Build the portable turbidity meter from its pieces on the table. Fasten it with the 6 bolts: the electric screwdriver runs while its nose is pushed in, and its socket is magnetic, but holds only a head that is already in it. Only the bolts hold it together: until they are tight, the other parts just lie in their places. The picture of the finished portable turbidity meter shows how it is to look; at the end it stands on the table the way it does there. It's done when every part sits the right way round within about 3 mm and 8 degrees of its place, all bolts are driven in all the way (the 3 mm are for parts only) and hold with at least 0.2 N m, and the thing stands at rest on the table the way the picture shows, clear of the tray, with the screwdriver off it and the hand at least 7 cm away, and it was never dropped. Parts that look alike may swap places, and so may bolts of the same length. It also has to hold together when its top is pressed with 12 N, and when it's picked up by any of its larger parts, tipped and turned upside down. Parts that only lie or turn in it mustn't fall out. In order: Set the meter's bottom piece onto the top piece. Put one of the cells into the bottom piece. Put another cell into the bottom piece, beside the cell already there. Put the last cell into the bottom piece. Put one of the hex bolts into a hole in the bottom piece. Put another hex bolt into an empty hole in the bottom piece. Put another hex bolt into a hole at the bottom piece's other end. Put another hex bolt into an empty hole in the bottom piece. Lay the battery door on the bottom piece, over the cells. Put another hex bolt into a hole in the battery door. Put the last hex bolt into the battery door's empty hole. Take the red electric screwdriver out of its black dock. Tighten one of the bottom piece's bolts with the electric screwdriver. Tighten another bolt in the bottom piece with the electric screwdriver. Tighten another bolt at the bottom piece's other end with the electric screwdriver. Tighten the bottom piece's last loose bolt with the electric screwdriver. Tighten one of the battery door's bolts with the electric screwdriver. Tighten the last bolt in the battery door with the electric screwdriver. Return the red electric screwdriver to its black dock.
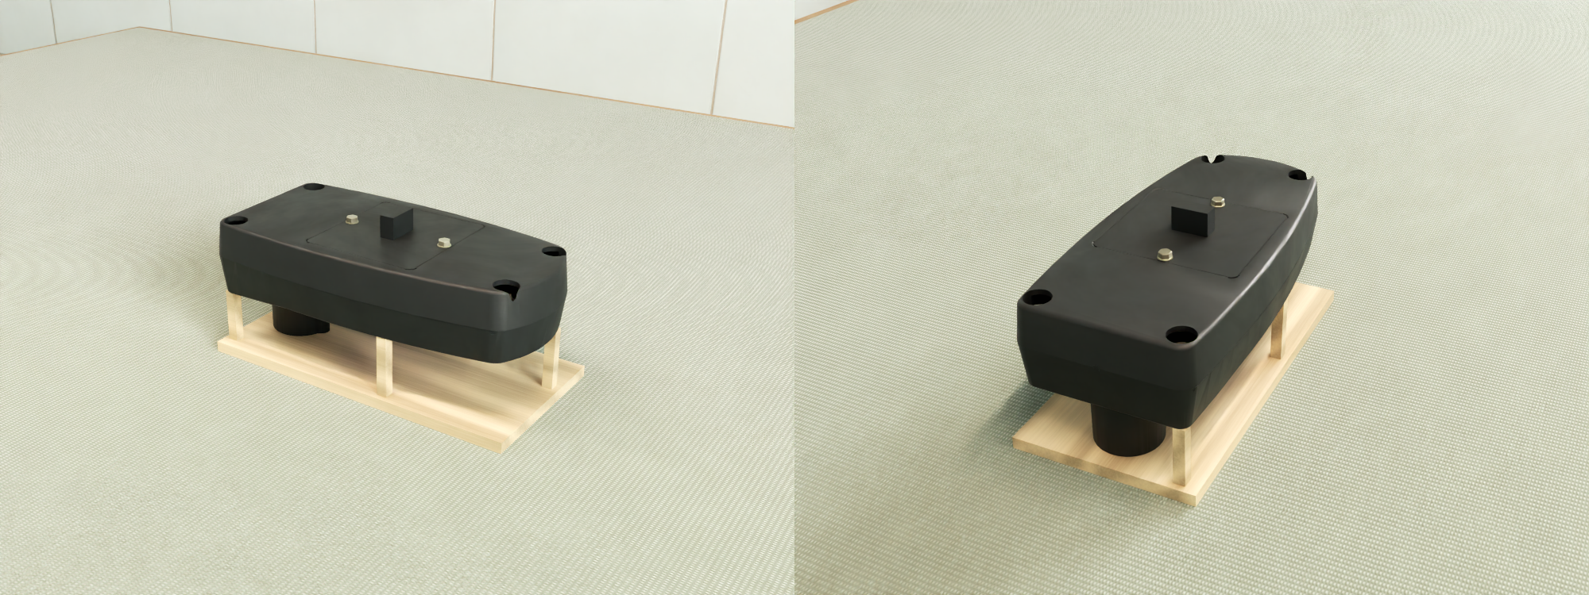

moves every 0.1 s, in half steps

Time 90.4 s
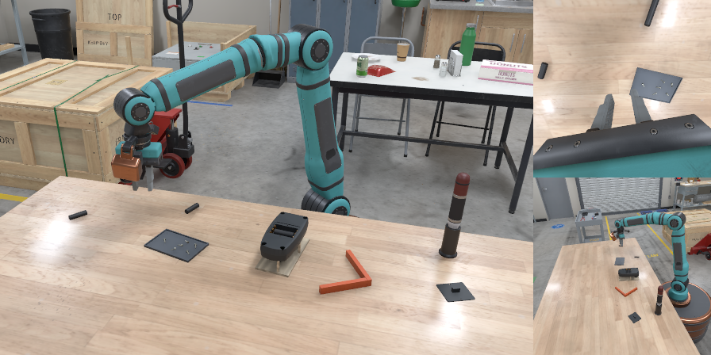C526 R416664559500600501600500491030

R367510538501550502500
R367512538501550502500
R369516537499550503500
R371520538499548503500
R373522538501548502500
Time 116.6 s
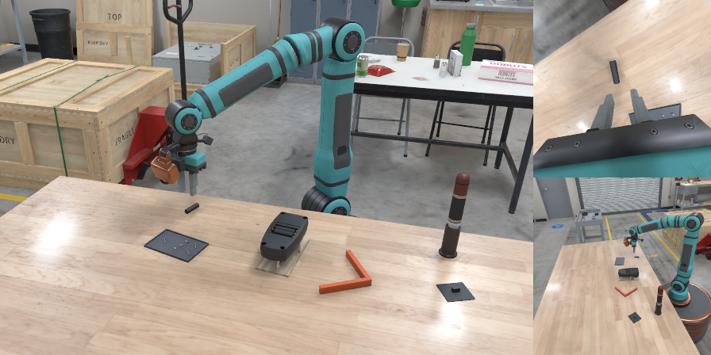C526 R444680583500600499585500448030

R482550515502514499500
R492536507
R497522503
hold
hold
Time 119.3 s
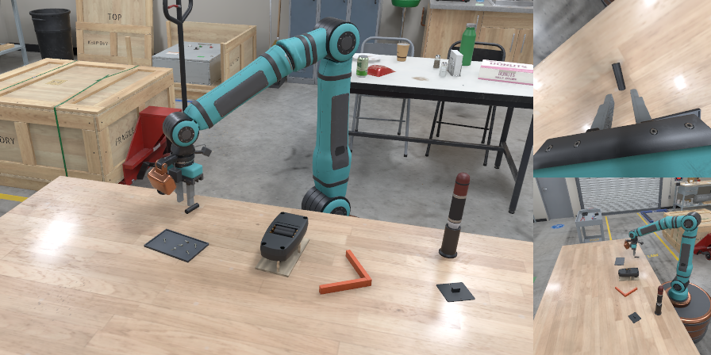C526 R443689585500600500583500444030

R502538499
R503534501
R503528501
R503520501
R501512502
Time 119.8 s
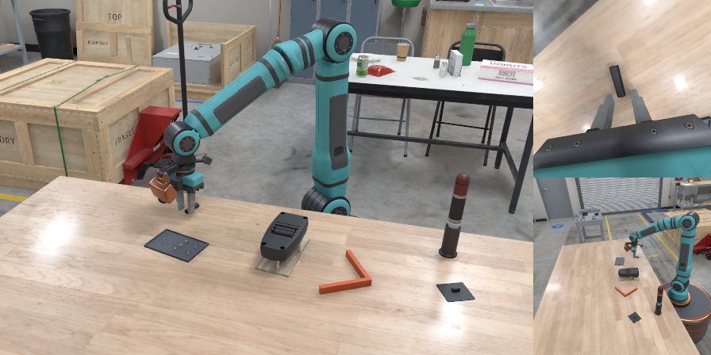C526 R443696584500600500583500444030

hold
R501500502500500500470
hold
hold
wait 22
R502496499
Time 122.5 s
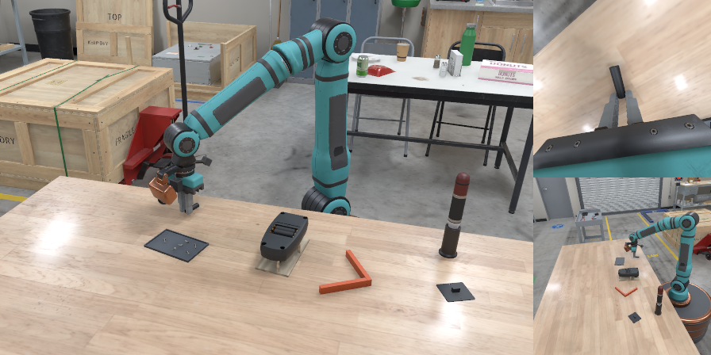C526 R443696585500600500583500444014

R502478499
R504454499
R512432493498492501500
R524422484498484501500
R539426472497472503500
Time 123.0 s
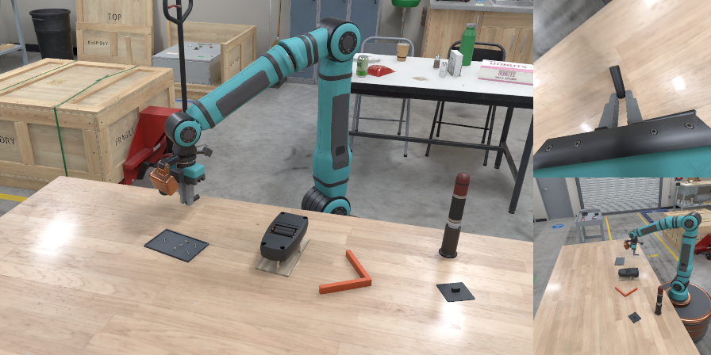C526 R445687583499600500585500448014

R550432462495464504500
R559442454494458502500
R565450447493454503500
R571460445492452501500
R575466444492450501500
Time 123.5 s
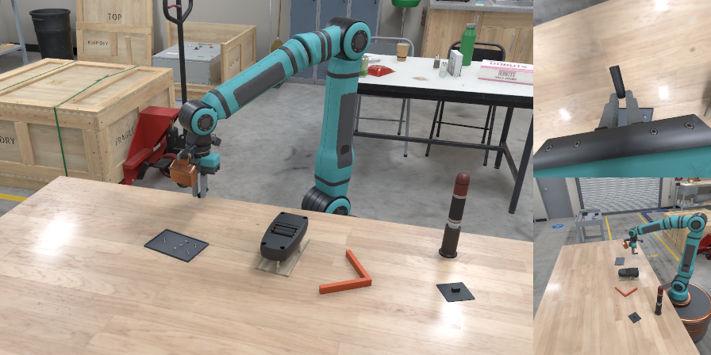C526 R456677573498600495597501475014

R575472444492450501500
R576476441491450499500
R576478441491450499500
R576480441491450499500
R576484441491450499500
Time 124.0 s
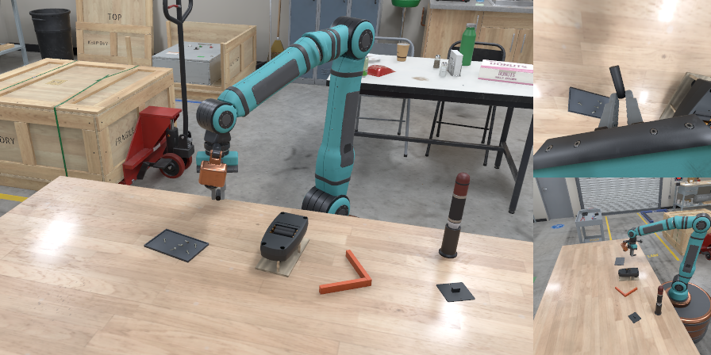C526 R471672562500599490600501508014

R578486440490452497500
R578488440490450497500
R578488440492450497500
R578490440492450497500
R579490442492450495500
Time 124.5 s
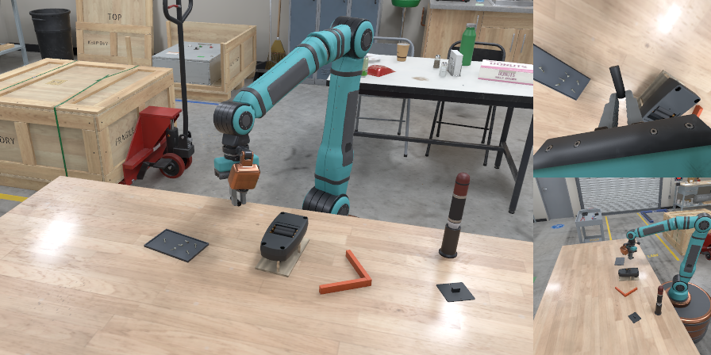C526 R486670550505599486591501541014

R579492442492450495500
R579494442492450495500
R577496443493450494500
R577498445493450494500
R577498445493450492500
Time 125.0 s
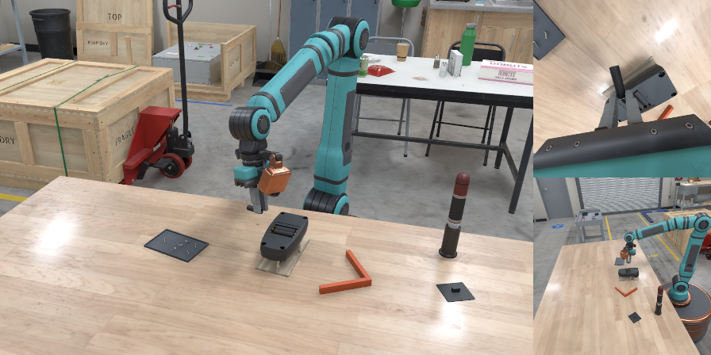C526 R501670539514598485572501569014

R576498447493452492500
R572500449495452491500
R571500449495452493500
R562502455495456493500
R552504463496462495500
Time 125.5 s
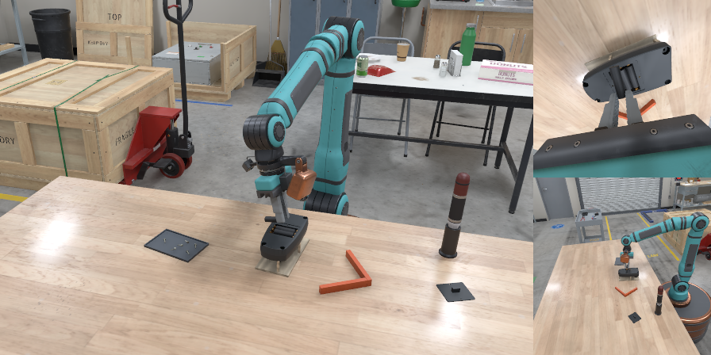C526 R514670529522597487547501588014

R538512475498474494500
R524520484499484496500
R512518493
hold
hold
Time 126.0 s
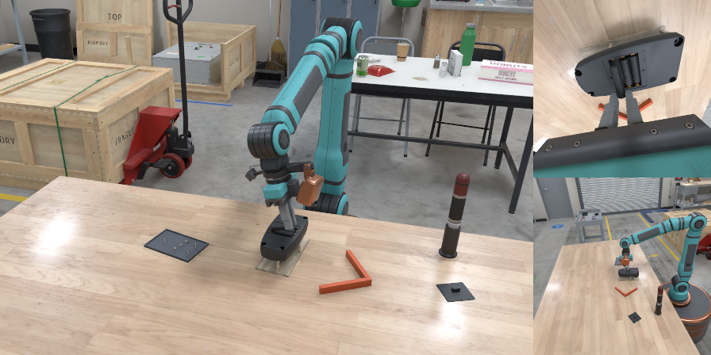C526 R518673526525596489539501592014

hold
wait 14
R501502502
R501510502500498500500
R501518502
R501520502
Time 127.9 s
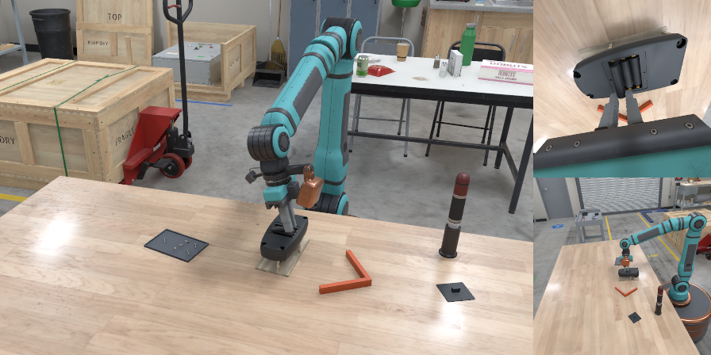C526 R518675526525596489538501593014

R501518502
R501514502
R501510502
R501508502
hold
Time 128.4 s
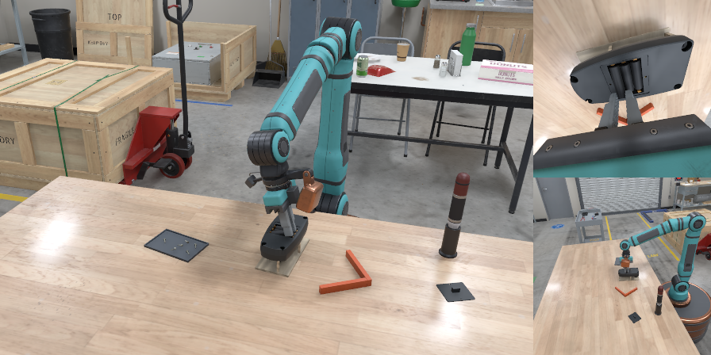C526 R518678527525596489538501593014

R501502502
hold
hold
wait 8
R501498502500500500514
R501498502500500500504
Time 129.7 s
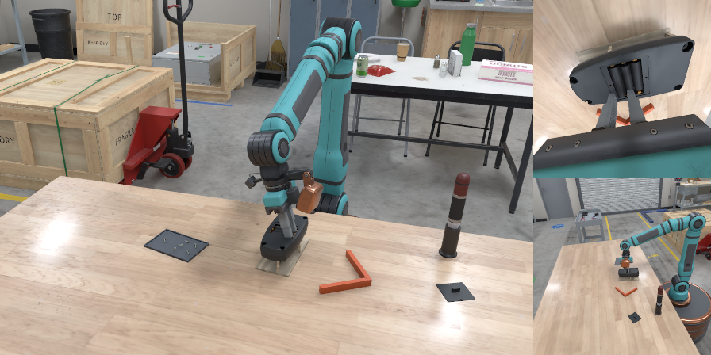C526 R518678527525596489538500593023

hold
R501498504
R502498506500500500482
hold
R502498506
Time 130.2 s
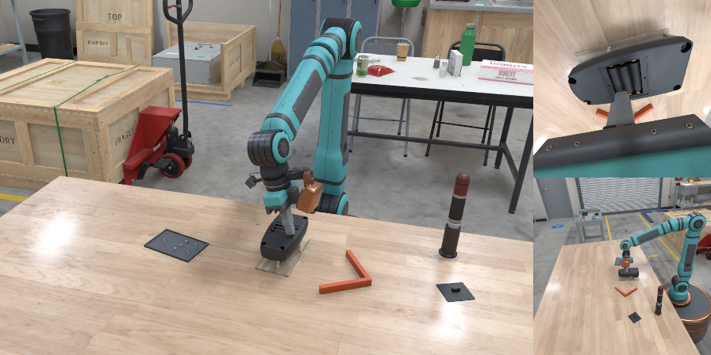C526 R518678527526596489538500593000

R501500504
R501502504
R503504501
R503506501
R501506502
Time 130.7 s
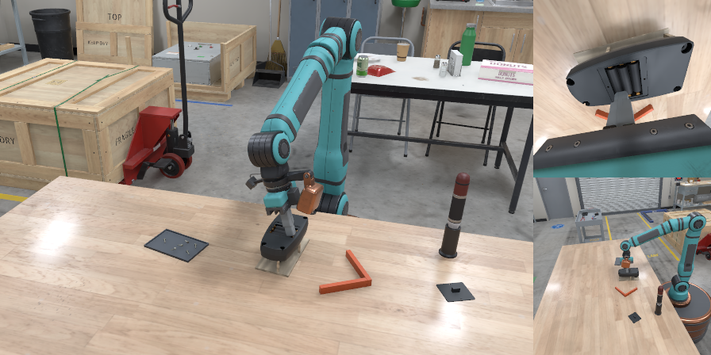C526 R519679527526596489538500593000

R501506502
hold
hold
hold
hold
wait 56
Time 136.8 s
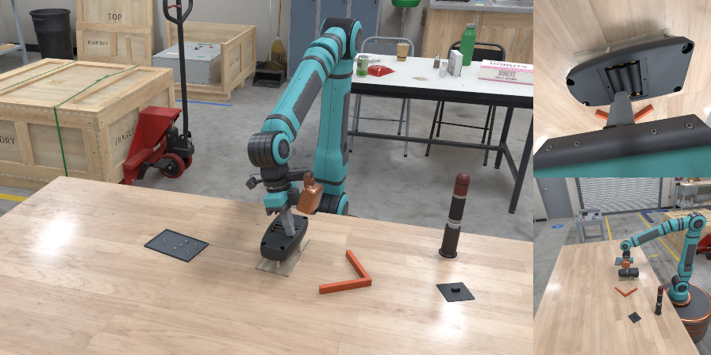C526 R519679527526596489538501593000

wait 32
R501504502
R497488503
R487468505501502502500
R455458511502508506500
R418460521504514509500
R387472528507520512500
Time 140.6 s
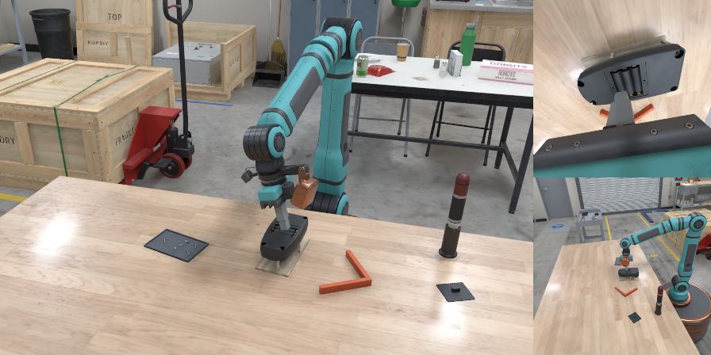C526 R513675528523597489541501591000

R367484534508522514500
R359494535510524515500
R355502534510524515514
R355508534510524515513
R355514534510524515500
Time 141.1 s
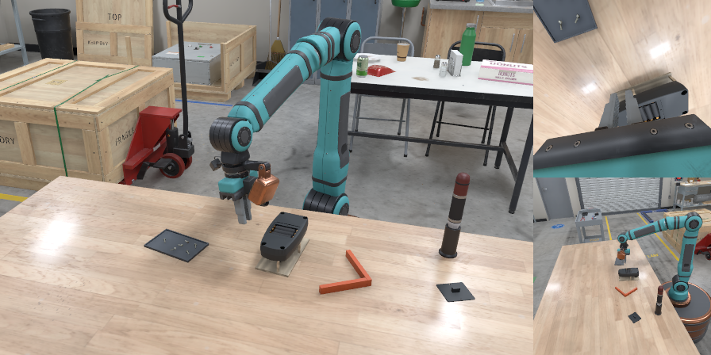C526 R486674534513599492554500584013

R357524535510524515500
R360534536510524515500
R367548534512522515500
R379560531511520513500
R407568525509516512500
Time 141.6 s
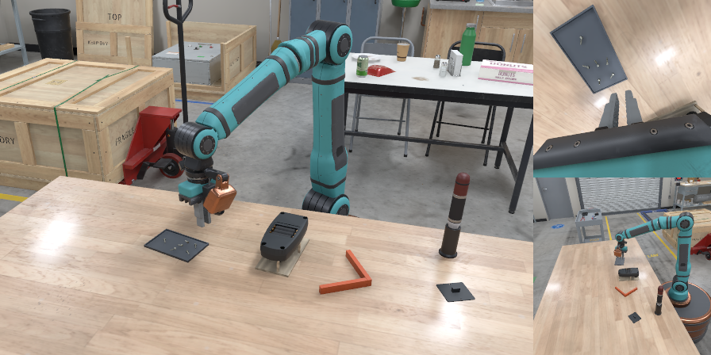C526 R459681540504600497567499575013

R436568518505512509500
R466558511
R485548506
R495530504
hold
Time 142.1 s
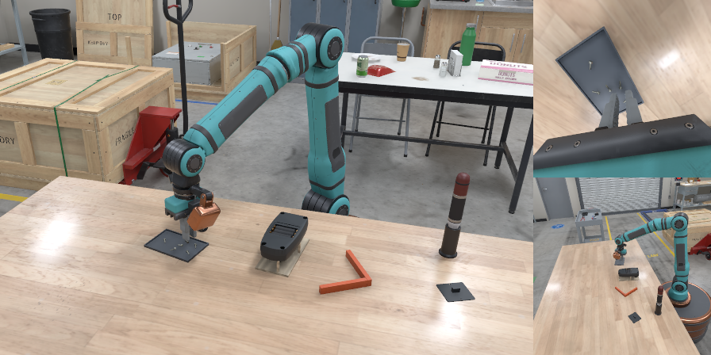C526 R451692543500600500570500571013

hold
R503500501
hold
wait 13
R503492501500504500500
R502488499501510502500
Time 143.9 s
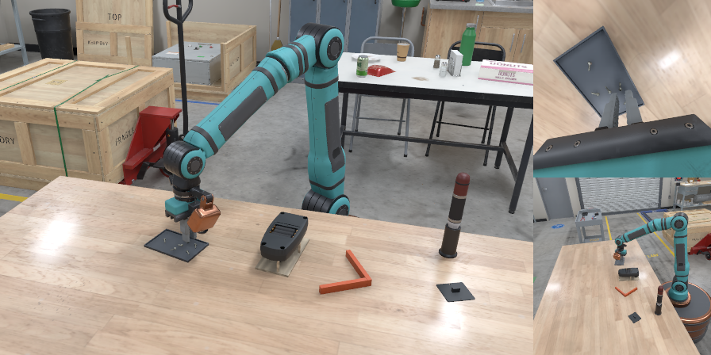C526 R451693543500600500571500571013

R500488500501516502500
R500492500501522502500
R500500500500520500500
R500506500500516500500
R503506501500510500500
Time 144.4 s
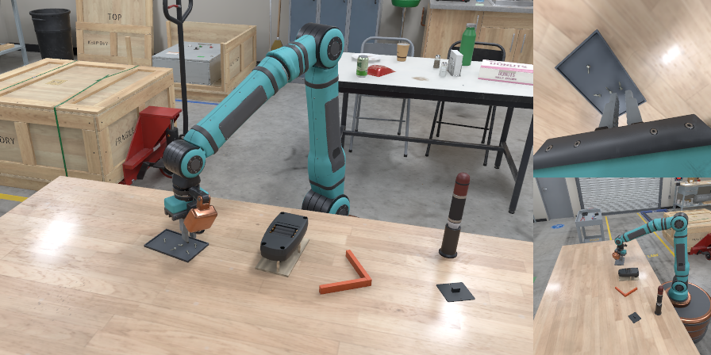C526 R451692542500600500579500562013

hold
hold
hold
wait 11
R500502500500498500500
R500512500500492500500
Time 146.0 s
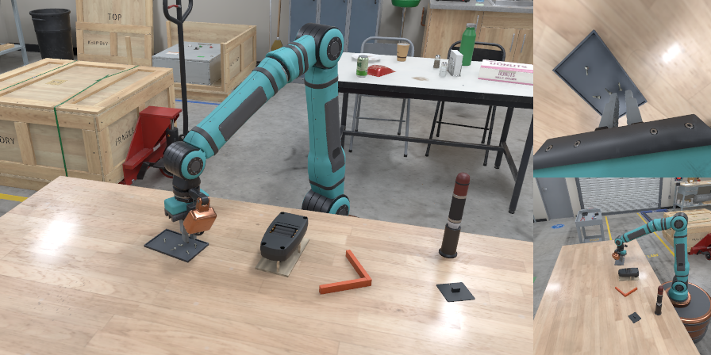C526 R451693542500600500580500560013

R501518502500488500500
R503520501500488500500
R503516501
R503512501
R503506501500498500500
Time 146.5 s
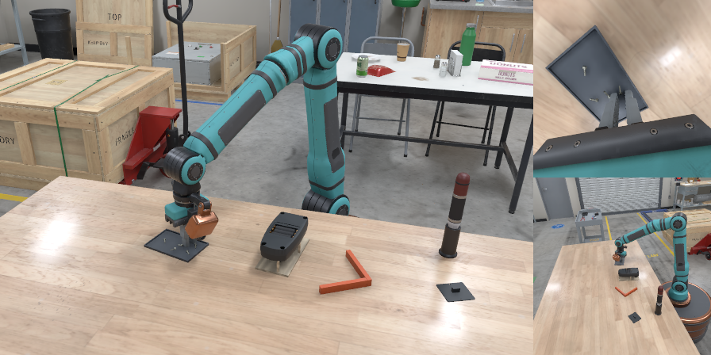C526 R451697542500600500576500565013

hold
hold
hold
R501498502500500500487
hold
hold
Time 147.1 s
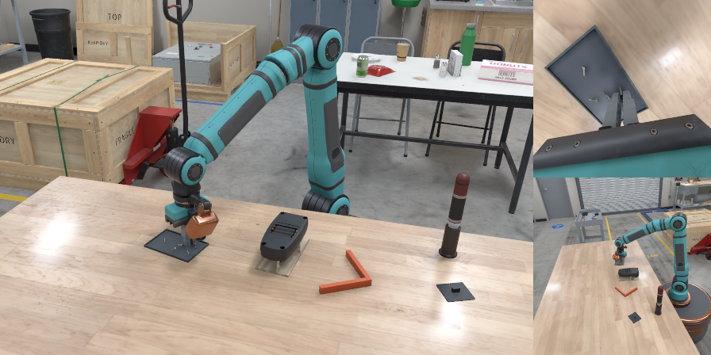C526 R451697543500600500576500565006

hold
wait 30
R504484500
R504464500497500499500
R515442501493500494500
R527432505488498490500
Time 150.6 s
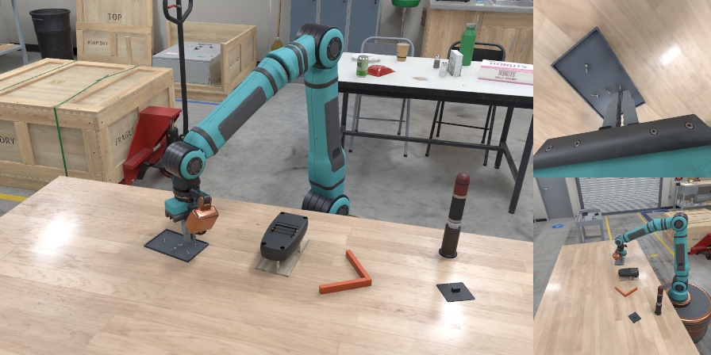C526 R451692542501600499576500565006

R545432504478498483500
R559438508472498477500
R569448508468498472500
R576456509464498469500
R581462510464498467500
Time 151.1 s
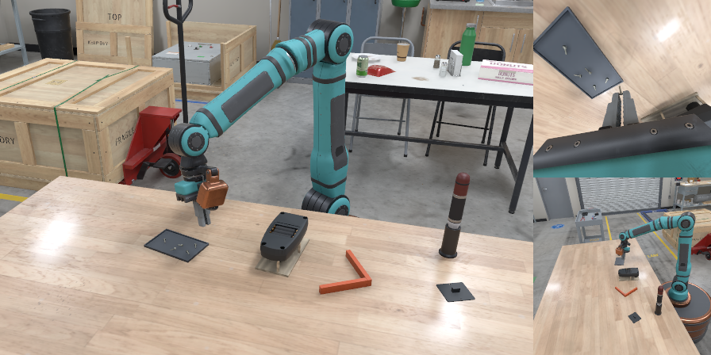C526 R463682544518596480575500566006

R583466511462498467500
R584470513462498467500
R586472512462498467500
R584476513463498465500
R585478515463498465500
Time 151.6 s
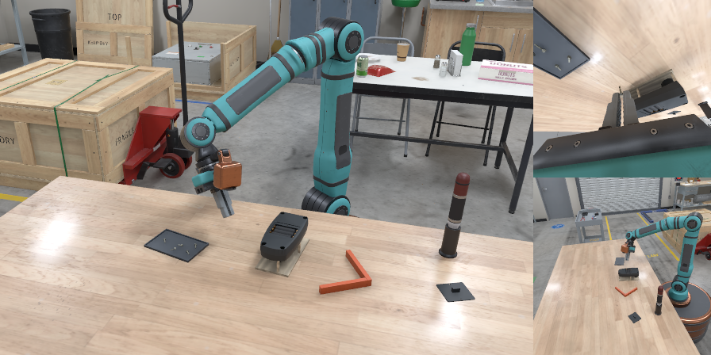C526 R479676546538582458574500567006

R583480515463498465500
R585480515463498465500
R585482515464496467500
R585482515464496467500
R583484515464496467500
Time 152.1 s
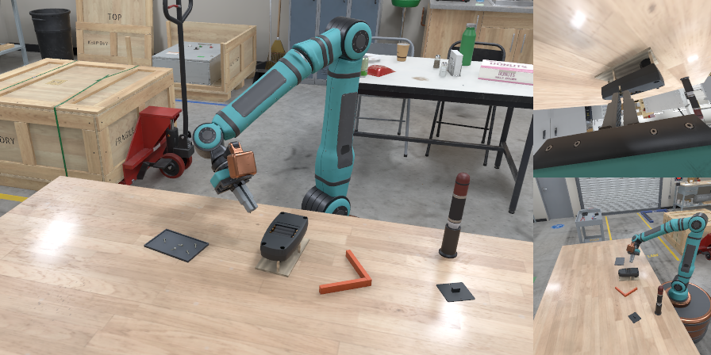C526 R496673549556559441573500568006

R581486516463498465500
R577486518463498465500
R573486517464498467500
R566490516467498470500
R557492515470498473500
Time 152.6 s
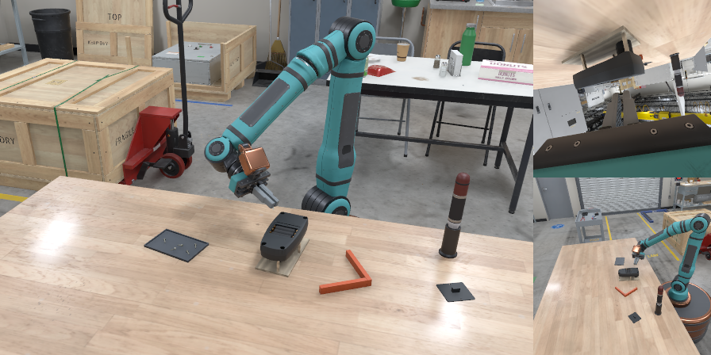C526 R510671552566530431572500569006

R543502511477498479500
R529512508486498486500
R515514505493500492500
R508510503
hold
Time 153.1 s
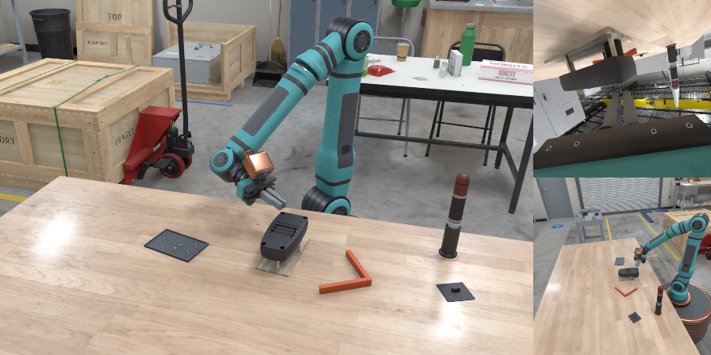C526 R514673553568519430572499570006

hold
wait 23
R503504501498498501500
R503510501
R503514501497498499500
R503512501
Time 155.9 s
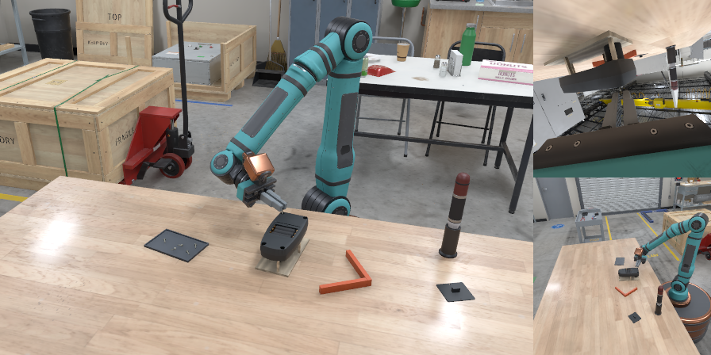C526 R515674553569518430571500570006

R503510501
hold
R503504501
hold
hold
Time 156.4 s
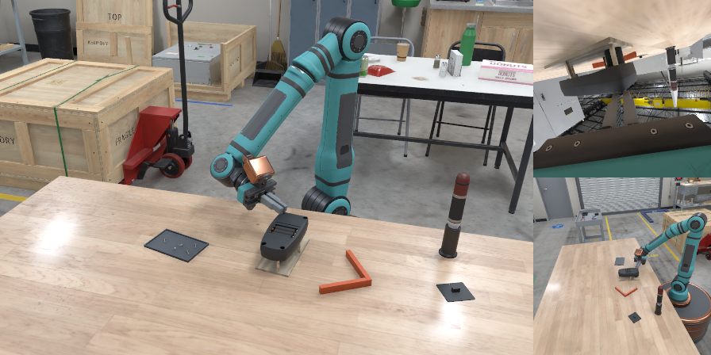C526 R515676553569517430571500570006

hold
hold
R501498504
R501498502
hold
hold
R500498500
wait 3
R503500501
hold
hold
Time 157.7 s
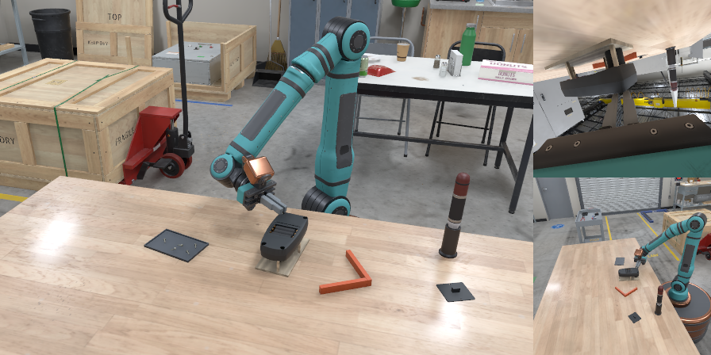C526 R515677553569517430571500570006

hold
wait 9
R501498502500500500514
R501498502500500500505
hold
hold
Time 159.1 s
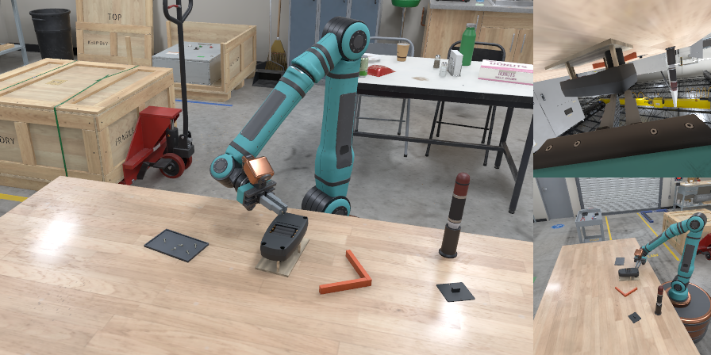C526 R515677553569517430571500570011

hold
hold
hold
hold
hold
hold
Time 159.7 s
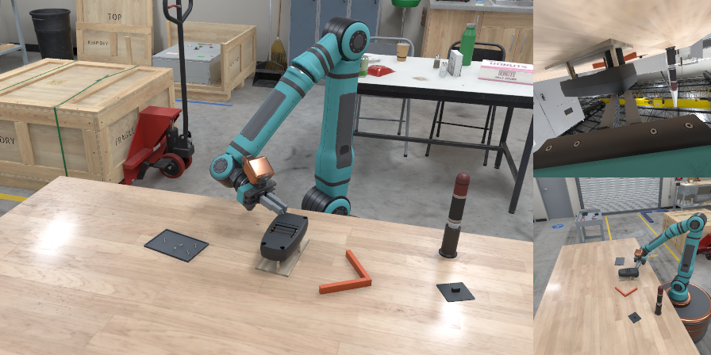C526 R515677553569517430571500570011

hold
hold
hold
hold
hold
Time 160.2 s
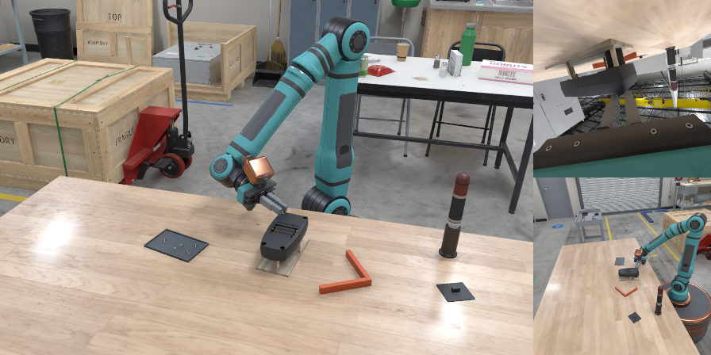C526 R515677553569517430571500570011

hold
hold
hold
hold
hold
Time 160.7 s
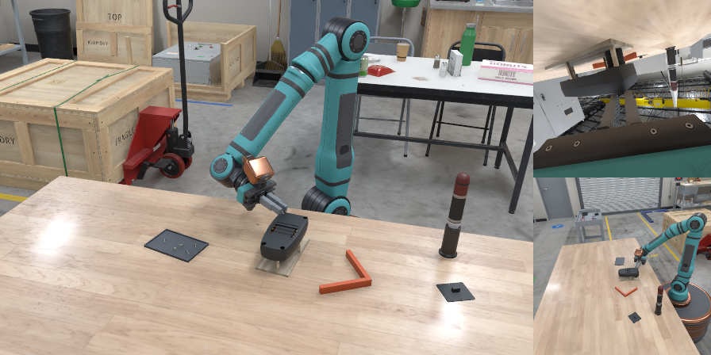C526 R515677553569517430571500570011

hold
hold
hold
hold
hold
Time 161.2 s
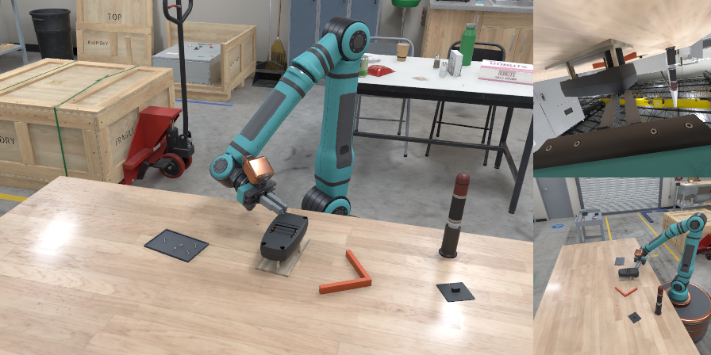C526 R515677553569517430571500570011

hold
hold
hold
hold
hold
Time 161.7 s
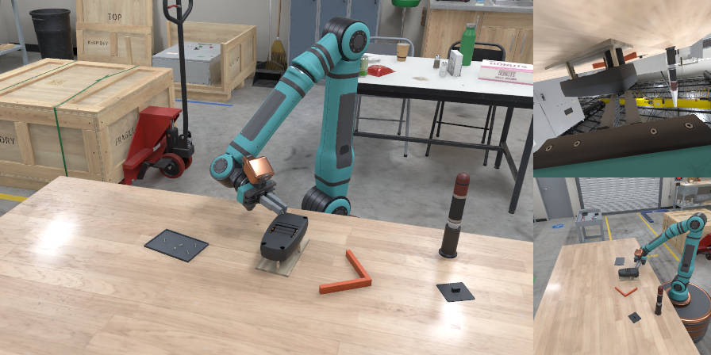C526 R515677553569517430571500570011

hold
hold
hold
hold
hold
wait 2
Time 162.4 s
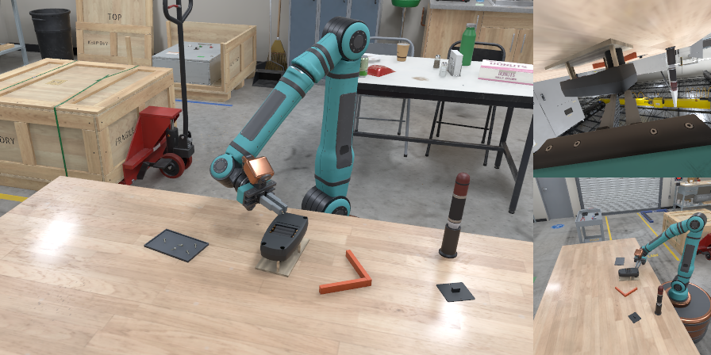C526 R515677553569517430571500570011

hold
hold
hold
hold
hold
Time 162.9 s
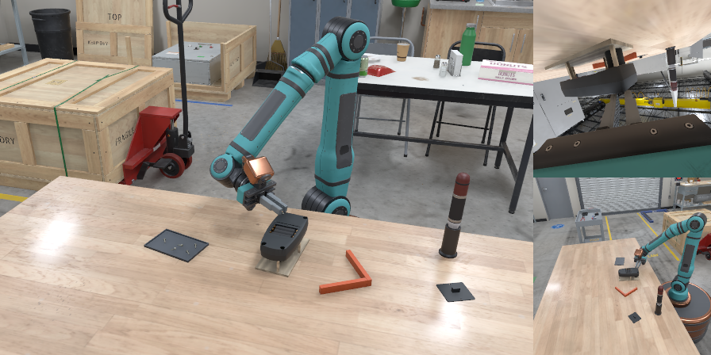C526 R515677553569517430571500570011

hold
hold
hold
hold
hold
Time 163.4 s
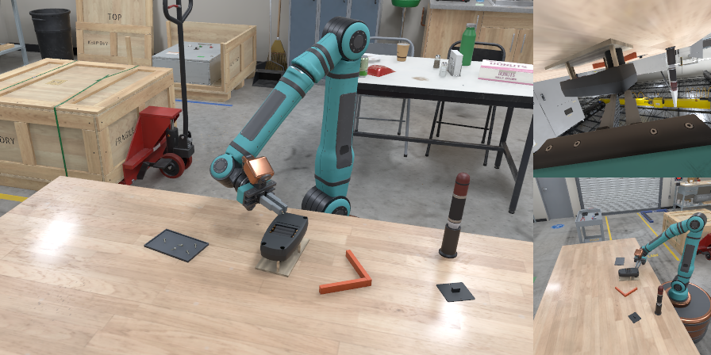C526 R515677553569517430571500570011

hold
hold
hold
hold
hold
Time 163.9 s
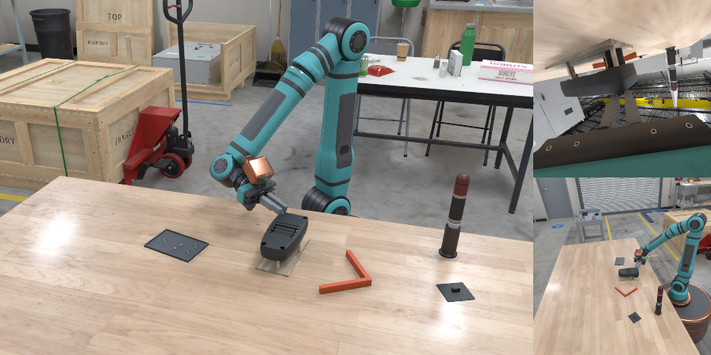C526 R515677553569517430571500570011

hold
hold
hold
hold
hold
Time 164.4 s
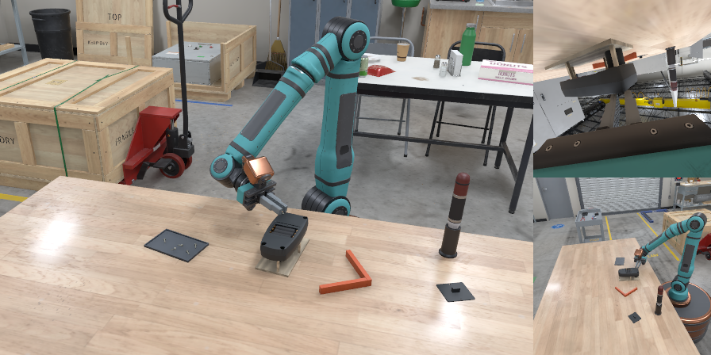C526 R515677553569517430571500570011

hold
hold
hold
hold
hold
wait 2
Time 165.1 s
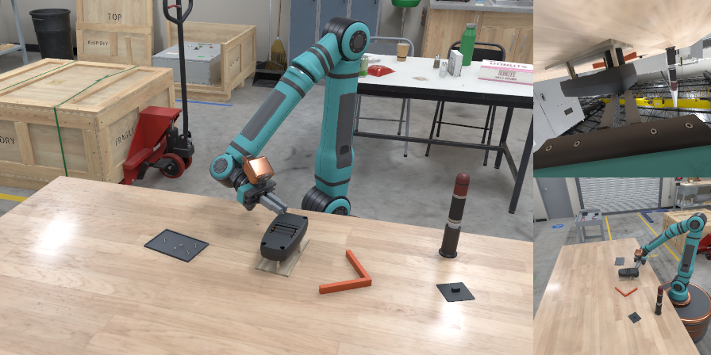C526 R515677553569517430571500570011

hold
hold
hold
hold
hold
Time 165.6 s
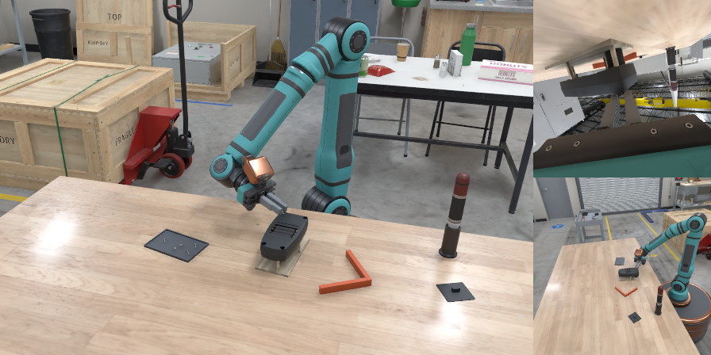C526 R515677553569517430571500570011

hold
hold
hold
hold
hold
